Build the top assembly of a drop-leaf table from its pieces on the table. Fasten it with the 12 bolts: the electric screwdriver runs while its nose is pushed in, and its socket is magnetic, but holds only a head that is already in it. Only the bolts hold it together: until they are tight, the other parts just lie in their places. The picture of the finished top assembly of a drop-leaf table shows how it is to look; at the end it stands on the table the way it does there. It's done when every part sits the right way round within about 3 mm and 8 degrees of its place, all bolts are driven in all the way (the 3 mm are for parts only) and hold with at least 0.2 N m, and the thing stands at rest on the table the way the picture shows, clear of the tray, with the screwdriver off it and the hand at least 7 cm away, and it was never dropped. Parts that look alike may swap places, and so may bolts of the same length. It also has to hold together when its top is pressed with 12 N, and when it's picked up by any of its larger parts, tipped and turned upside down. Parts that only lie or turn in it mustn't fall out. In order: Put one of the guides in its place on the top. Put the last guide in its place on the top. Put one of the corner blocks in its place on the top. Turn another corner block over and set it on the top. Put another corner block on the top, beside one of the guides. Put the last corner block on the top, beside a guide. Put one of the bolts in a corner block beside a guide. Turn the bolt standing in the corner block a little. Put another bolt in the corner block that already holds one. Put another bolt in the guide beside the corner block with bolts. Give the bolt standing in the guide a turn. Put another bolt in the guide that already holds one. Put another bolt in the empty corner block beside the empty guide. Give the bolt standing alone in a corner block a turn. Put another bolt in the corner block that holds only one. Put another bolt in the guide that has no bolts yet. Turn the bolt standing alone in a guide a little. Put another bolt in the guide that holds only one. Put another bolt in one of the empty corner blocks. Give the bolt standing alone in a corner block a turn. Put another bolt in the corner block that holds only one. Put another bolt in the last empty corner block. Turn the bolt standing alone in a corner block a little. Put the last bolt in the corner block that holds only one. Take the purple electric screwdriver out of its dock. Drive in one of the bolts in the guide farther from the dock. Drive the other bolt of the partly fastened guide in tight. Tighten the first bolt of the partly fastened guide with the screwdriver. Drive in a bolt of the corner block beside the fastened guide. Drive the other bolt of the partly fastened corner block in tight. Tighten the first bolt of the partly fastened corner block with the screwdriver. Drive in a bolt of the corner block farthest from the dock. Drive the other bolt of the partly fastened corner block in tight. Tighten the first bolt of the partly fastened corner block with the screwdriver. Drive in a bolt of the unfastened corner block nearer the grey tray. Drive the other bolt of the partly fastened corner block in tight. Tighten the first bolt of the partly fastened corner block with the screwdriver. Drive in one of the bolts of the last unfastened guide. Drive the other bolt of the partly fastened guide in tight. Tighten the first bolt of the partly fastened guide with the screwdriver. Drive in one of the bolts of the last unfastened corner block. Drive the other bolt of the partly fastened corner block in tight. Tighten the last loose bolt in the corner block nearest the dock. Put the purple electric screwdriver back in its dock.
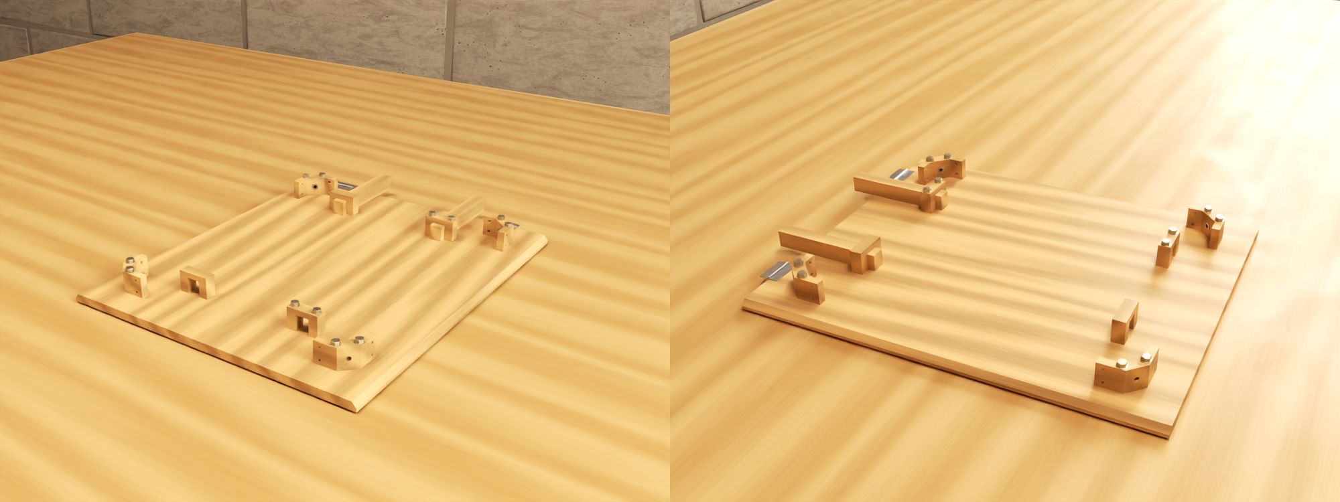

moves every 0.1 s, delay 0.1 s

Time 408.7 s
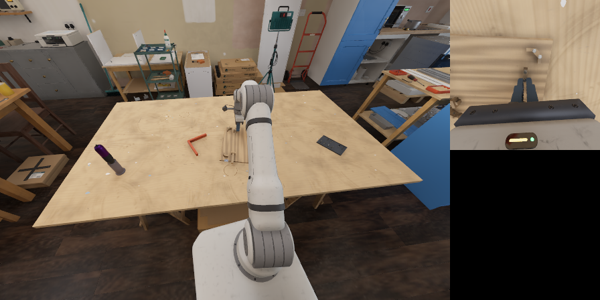C547 R521659443500600496498504600006e525560362 E486548

R501501499
R501501501
hold
R500501501
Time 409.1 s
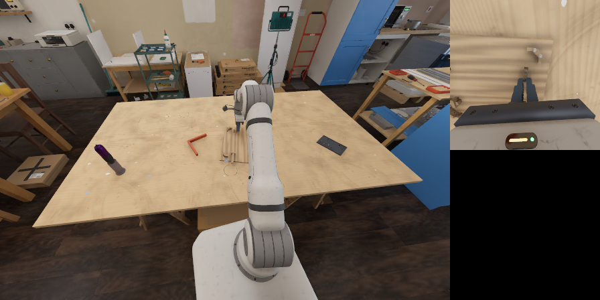C547 R521659443499600496498504600006e525560362 E486548

R499501501
hold
R498501500
R498501499
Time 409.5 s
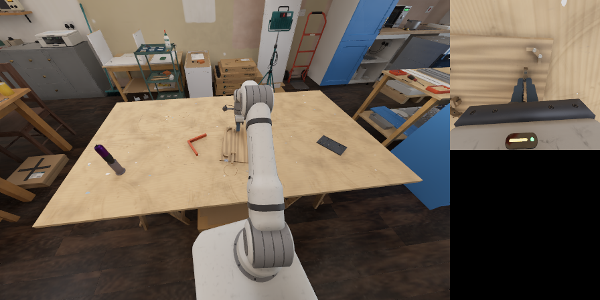C547 R521660443500600496498504600006e525561362 E486548

R499501499
R499501498
R500501499
R501501499
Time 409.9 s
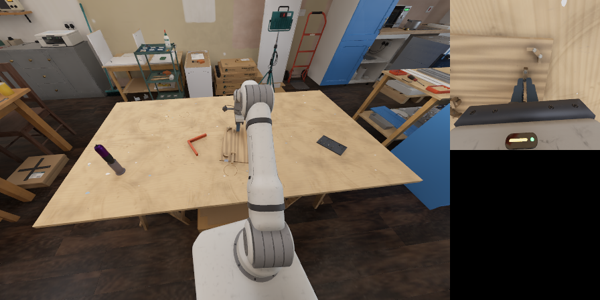C547 R521660443500600497498503600006e525560362 E486548

R501501500
R501501501
R500501501
R499501502
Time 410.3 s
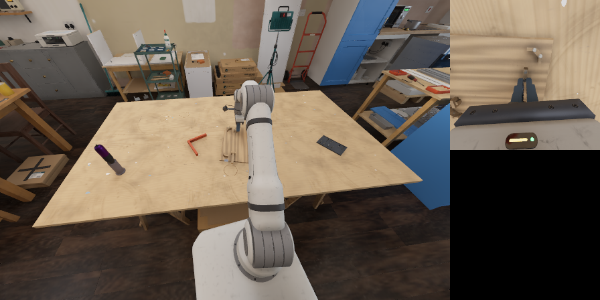C547 R521660443499600496498504600006e526561362 E486548

R499501501
R499501500
R500501499
hold
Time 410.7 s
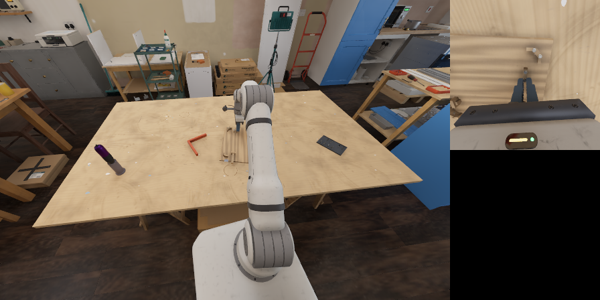C547 R521660443500600496498504600006e525561362 E486548

hold
hold
hold
hold
